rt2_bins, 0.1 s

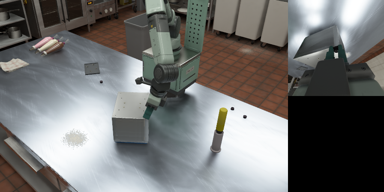R 431 198 166, 14 -28 -95, 89 45 0, 17. Camera 1136 790 892, -62 -54 -57, -66 75 0

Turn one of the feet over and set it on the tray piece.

0 128 128 128 128 128 128 169
